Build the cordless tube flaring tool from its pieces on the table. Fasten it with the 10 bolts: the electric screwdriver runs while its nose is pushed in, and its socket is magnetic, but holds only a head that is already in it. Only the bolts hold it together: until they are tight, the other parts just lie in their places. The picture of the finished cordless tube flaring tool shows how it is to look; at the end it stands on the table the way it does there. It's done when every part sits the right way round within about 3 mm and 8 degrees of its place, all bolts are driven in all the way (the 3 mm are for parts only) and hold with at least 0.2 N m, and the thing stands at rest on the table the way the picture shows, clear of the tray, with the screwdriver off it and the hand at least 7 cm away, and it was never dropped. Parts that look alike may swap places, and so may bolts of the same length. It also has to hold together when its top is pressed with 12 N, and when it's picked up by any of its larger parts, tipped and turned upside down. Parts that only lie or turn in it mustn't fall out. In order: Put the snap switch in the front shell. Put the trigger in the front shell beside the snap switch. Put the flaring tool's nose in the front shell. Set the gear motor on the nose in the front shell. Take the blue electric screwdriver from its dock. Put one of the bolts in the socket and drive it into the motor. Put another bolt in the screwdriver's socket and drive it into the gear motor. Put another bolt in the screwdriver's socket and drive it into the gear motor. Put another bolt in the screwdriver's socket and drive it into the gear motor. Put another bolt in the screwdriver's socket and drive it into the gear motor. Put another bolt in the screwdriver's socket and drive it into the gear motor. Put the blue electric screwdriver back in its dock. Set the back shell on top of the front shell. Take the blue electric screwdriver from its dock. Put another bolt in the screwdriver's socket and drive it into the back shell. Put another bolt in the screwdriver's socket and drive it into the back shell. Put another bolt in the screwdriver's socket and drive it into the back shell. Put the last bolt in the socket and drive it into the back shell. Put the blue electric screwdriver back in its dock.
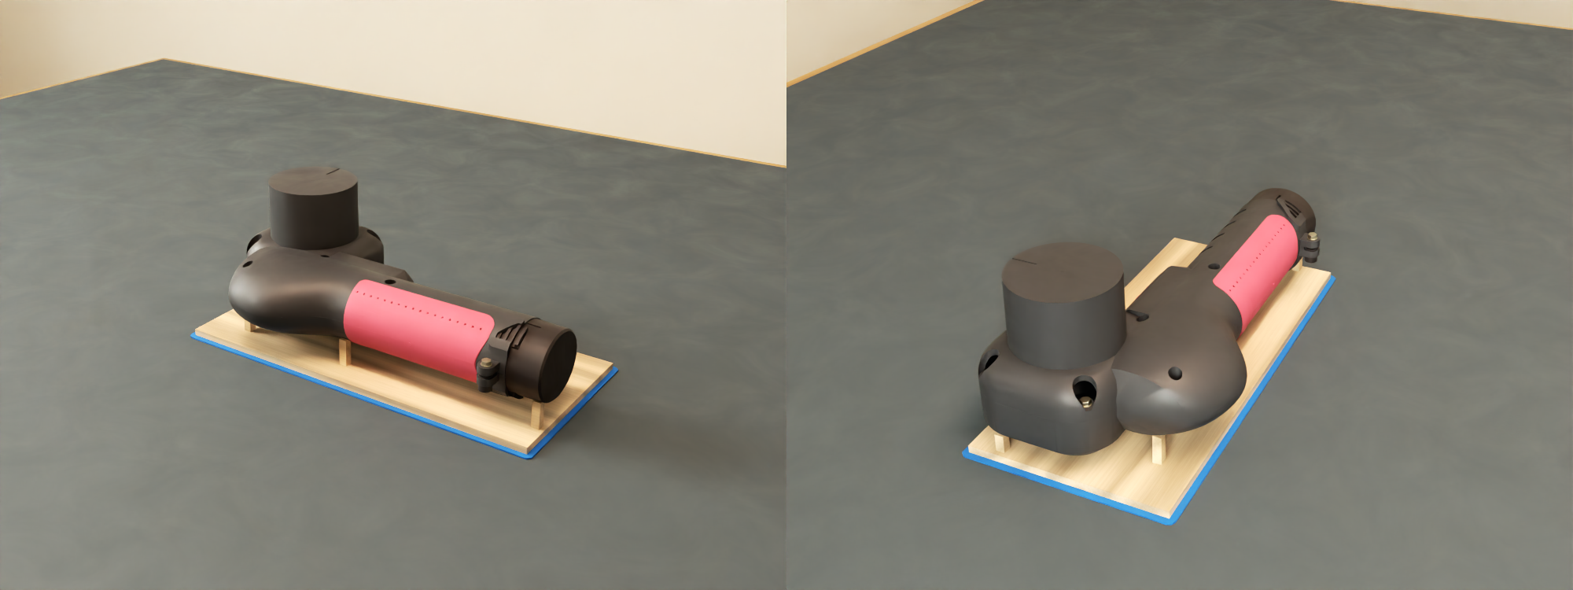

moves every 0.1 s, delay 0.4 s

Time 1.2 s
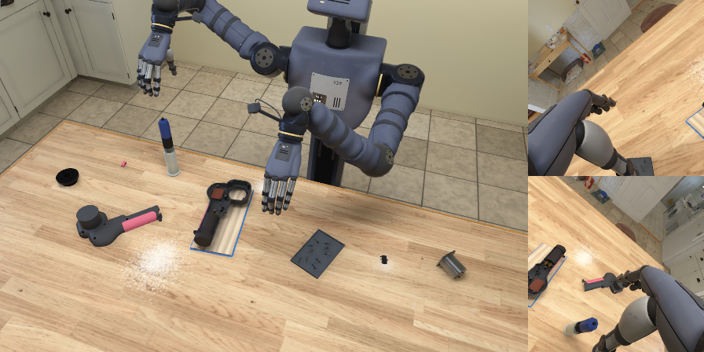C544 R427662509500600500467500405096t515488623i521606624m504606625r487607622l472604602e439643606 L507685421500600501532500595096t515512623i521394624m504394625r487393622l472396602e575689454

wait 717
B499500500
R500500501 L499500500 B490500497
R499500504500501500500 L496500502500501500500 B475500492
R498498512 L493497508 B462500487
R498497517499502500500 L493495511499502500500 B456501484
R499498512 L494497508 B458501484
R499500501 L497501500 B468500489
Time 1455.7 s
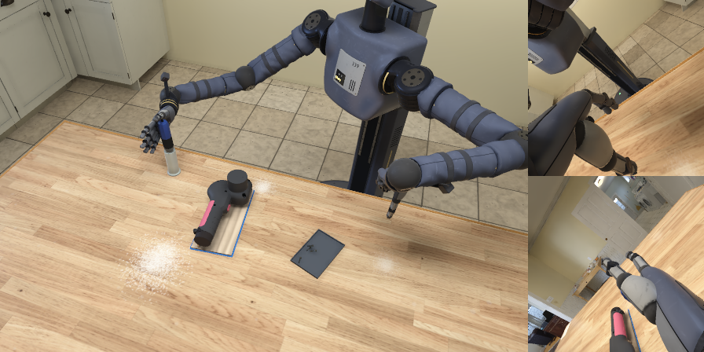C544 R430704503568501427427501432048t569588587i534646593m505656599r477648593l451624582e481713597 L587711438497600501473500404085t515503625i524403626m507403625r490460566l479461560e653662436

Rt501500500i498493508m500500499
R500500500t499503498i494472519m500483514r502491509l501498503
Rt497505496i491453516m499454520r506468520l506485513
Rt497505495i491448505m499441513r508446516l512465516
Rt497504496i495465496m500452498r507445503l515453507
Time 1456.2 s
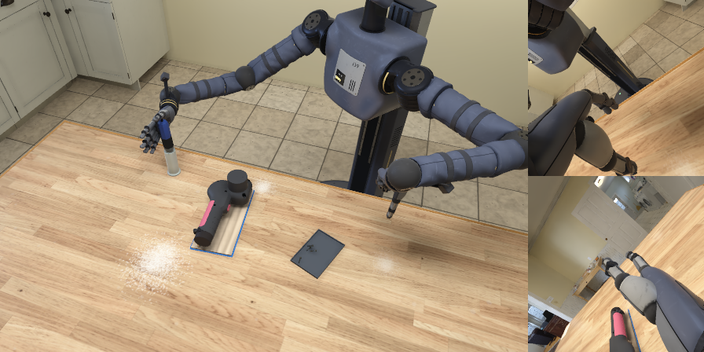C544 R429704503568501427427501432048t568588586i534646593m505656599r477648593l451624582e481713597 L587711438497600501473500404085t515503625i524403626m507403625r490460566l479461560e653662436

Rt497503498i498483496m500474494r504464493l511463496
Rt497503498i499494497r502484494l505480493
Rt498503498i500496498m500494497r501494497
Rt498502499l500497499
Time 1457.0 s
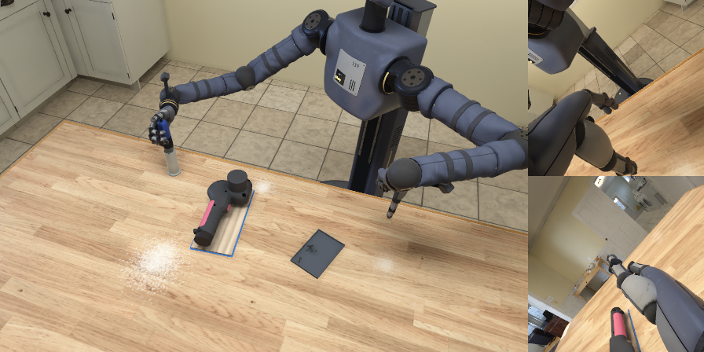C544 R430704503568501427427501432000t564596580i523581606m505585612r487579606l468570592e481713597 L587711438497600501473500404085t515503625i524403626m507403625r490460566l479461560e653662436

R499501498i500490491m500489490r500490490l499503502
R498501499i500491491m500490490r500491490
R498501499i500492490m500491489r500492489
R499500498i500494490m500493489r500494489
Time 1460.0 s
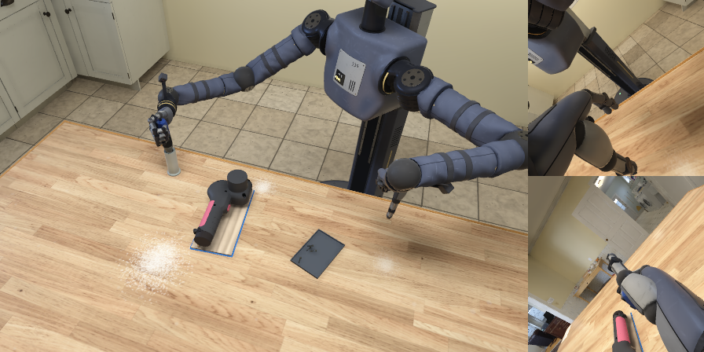C544 R429702499568500427427501432000t566595579i522554582m505551582r488550581l470554581e480712594 L587711438497600501473500404085t515503625i524403626m507403625r490460566l479461560e653662436

Rr500499498l501499499
R500499501500500500500t499500501i500499498m500499498
hold
Rt497493509i500496495m500496495r500499498l500499499
Rt488484517i499492490m500495492r501493493l501495496
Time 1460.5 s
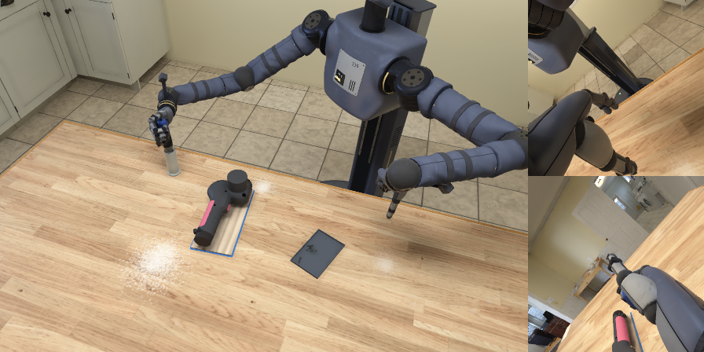C544 R429702499568500427427501432000t566595579i522553582m505550582r488550581l470553580e480712594 L587711438497600501473500404085t515503625i524403626m507403625r490460566l479461560e653662436

Rt476475522i499490484m500491487r501490485l503488489
Rt471479514i499492484r501490481l506486479
Rt479489506m501493489r501493486l507490479
Rt487497500i499499488m501499488r501498487l504494480
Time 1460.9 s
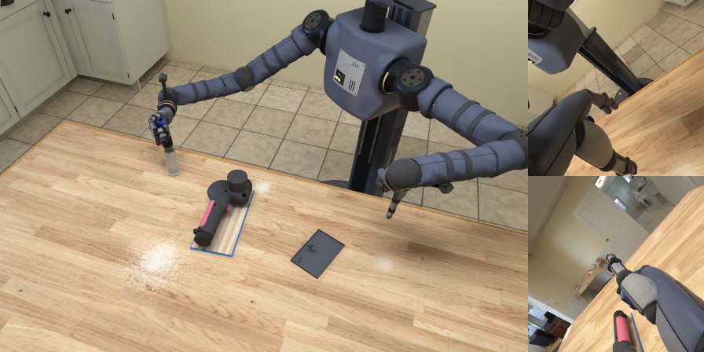C544 R429702499568500427427501432000t566593581i522552582m505549581r488549580l471553580e480712594 L587711438497600501473500404085t515503625i524403626m507403625r490460566l479461560e653662436

Rt491499500m501502488r501500488l503498480
Rt492499500i499501489m500503488r501502483l502500480
Rt494499498i499502488m500504489r501503482l503501479
Rt496501497i500502487m500505488r501503482l503503478
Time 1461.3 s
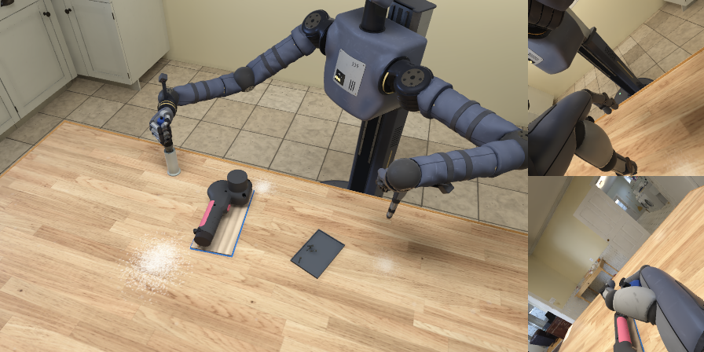C544 R429702498568499427427500432000t539566603i521540574m505538574r489537572l475538571e480712593 L587711438497600501473500404085t515503625i524403626m507403625r490460566l479461560e653662436

Rt497502497i500503487m501505487r501504481l503504477
Rt497501499i500504486m501506487r501505480l502505476
Rt497502499i500505486m501506486r501506480
Ri500505485m500507485r500507479l502505475
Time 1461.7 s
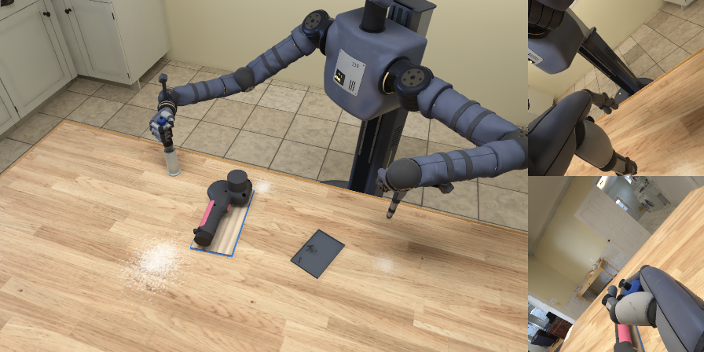C544 R429702498568499427427500432000t535562602i520539573m505538572r490536571l475536570e481712593 L587711438497600501473500404085t515503625i524403626m507403625r490460566l479461560e653662436

Rt498502499i500505485r500507479
Rt498503499i500505484m500508484r500507478l502506475
hold
Rt498504499r500507479
Rt498504499i499505484r500507477
Rm500507484r500507479
Rt499505499m500507483r500507476
Ri500505483r500507478
Rr500507476
Rt498506497m501507482
Rt498507497i499504482r500507478
Rt498508496l502507477
Rm500507482
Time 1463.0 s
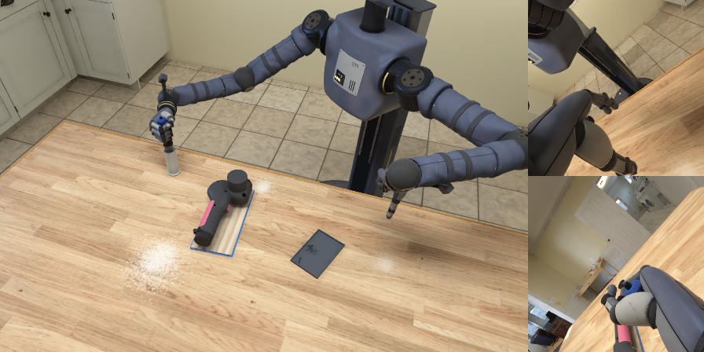C544 R429702498568499427427500432000t538562603i520538571m506537571r490535569l477534568e480712593 L587711438497600501473500404085t515503625i524403626m507403625r490460566l479461560e653662436

Rt498509495i499504482m500507481
Rt497510495i499504481l502507477
Rt497510494
Rt497511494
Rt497511493m500507481
Rt497511493
Rt497512492i499504481m500507480
hold
Rt496512492l501506477
hold
Rt496512492 Lt500501500i498498500m499508499
Rt496512492l500506478 Lt500504500i495495500m498531490
Lt500507499i493493499m499545472
Rt496512492 Lt500507498i493494498m500542459
Rm500507479 Li498497499m499523462
Rt496513492 Li496495498m500511476
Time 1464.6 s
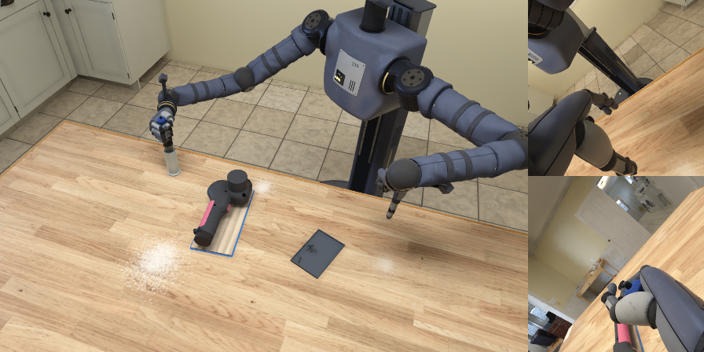C544 R429702498568499427427499432000t538564601i520538571m505537571r490535569l477534568e480712593 L587711438497600501473500404083t515505625i522400626m505414623r490460566l479461560e653662436

hold
Lm501501496
hold
hold
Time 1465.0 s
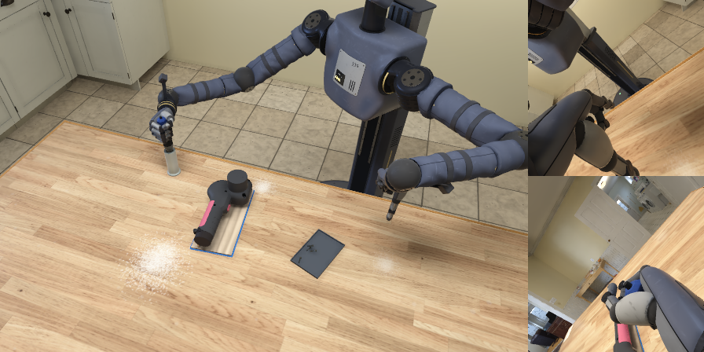C544 R429702498568499427427499432000t538564601i520538571m505537571r490535569l477534568e480712593 L587711438497600501473500404071t515512623i517395624m505456579r490460566l479461560e653662436

hold
hold
Rt496513492
hold
Rt496512492
hold
hold
hold
hold
Rt496512493
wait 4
Rt496512492
hold
Ri500504481
hold
Rt497511493
hold
hold
Lt500492502i499503501
Ri499504481 L496502498500497500500t500485501i499511501
L490506496500492500500t501483498i500511502
L482512493500486500500t500488494i500512499
L474517490500481500500t500489488i500512491
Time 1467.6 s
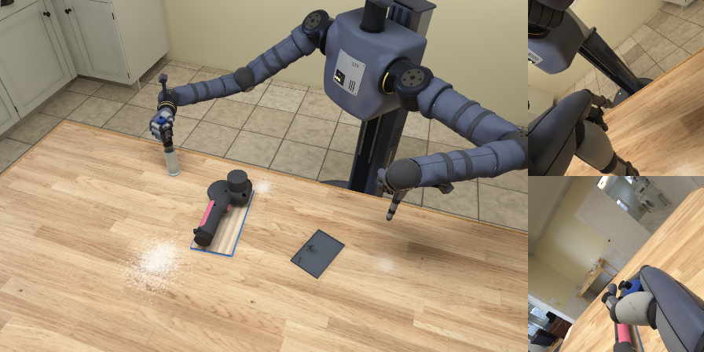C544 R429702498568499427427499432000t538564602i520538571m505537570r490535569l477534568e480712593 L587711438497600501473500404071t515512623i516394624m506457575r490460566l479461560e653662436

L467520488500476499500t501490485i500512487
Rt496510494 L463522487501473498500t501488488i501511484
L460523487501472498500t501487493i501510490
L459523487502471498500i502510495
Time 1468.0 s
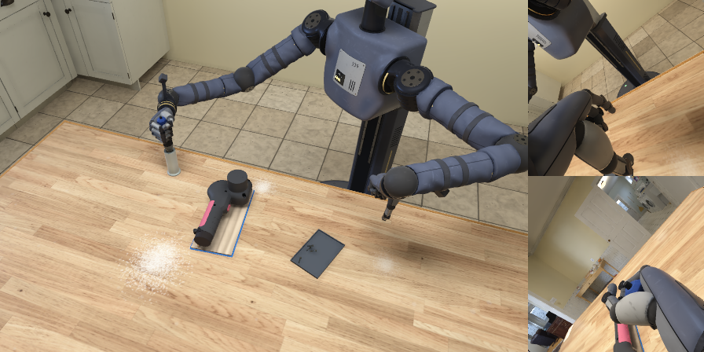C544 R429702498568499427427499432000t538564602i520538571m505537571r490535569l477534568e480712593 L581715435497600500488500401045t515493620i515409625m506457575r490460566l479461560e651664435

L459524487503470498500t501489499i501509499
L459526486503471498500t501493500i501512500
L459527485504471498500i501510500
Rt496510495 L459528484505471498500t501497500i501505500
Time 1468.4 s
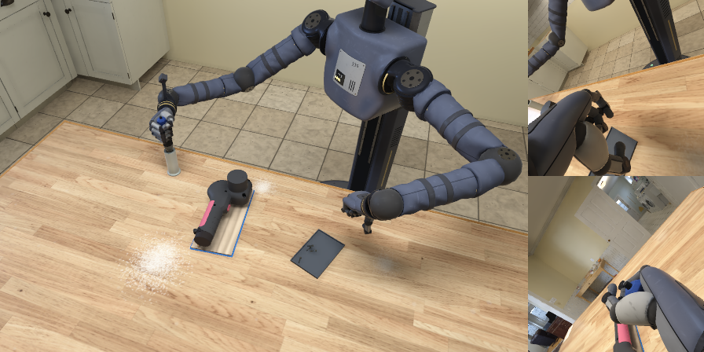C544 R429702498568499427427499432000t537564602i520538571m505537571r490535569l477534568e480712593 L562727428501600503534503406020t516477606i516426608m506457575r490460566l479461560e640672430

L461527484505472498500e476515497
L463526485505474498500t500503499i501504498m500500499r500500499l500500499
L469522488504477498500t500499498i501509497m500500497r500500497l500500497
L477518491503482499500t501494496i502512495
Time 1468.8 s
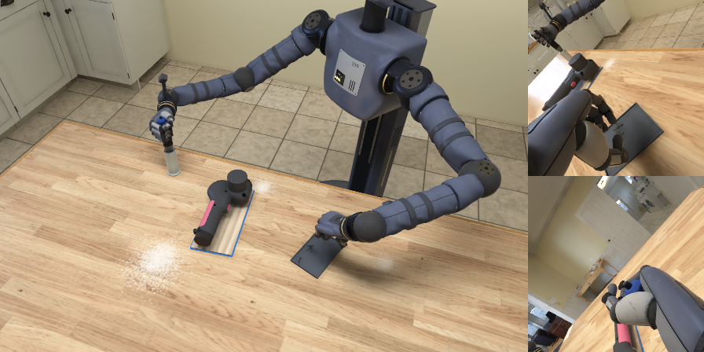C544 R429702498568499427427499432000t537564602i520538571m505537571r490535569l477534568e480712593 L544739422503599512571506430007t517469607i518438608m506457575r490460566l479461560e629681428

Rt497511493 L484512494502487500500t501491497m500500497r500500497l501500497
L489507497501491500500t501493498i501504498m500500497r500500497l501499498
L495503499500495500500t499502503i498491504m500500502r500500502l500500502
Rm501507480 L499501501m500500502r500500502l500500504
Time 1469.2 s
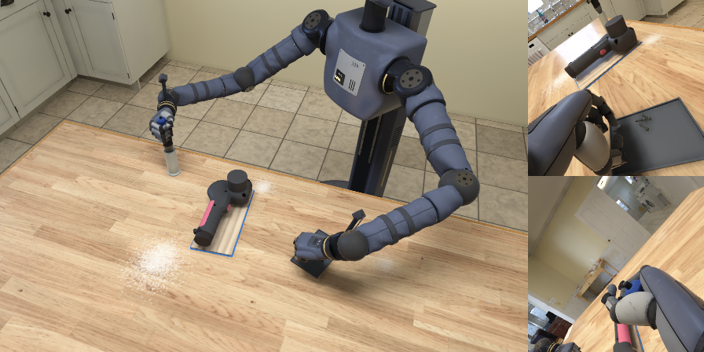C544 R429702498568499427427499432000t537563603i520538571m505537571r490535569l477534568e481712593 L530749416501598520591508458001t518468605i519446605m506457572r490460564l479461557e620687427

L501500501500500500500
Rr501508478 Lm500499502r500500502l500500502
hold
hold
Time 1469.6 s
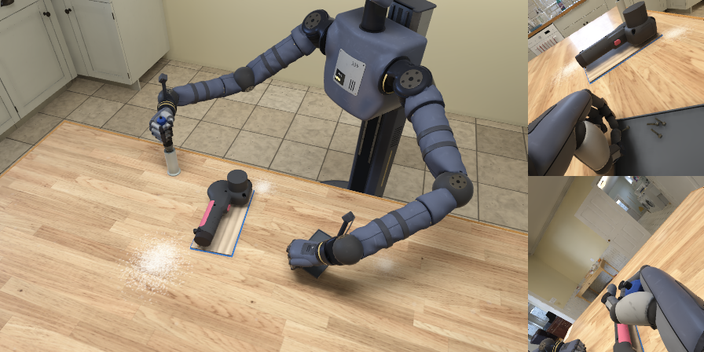C544 R429702498568499427427499432000t538563603i520538571m505537571r490535569l477534568e480712593 L527751416499598521594508467000t518465605i519442607m506457572r490460564l479461558e619688427

hold
hold
Rr500507478
Rm500507480
hold
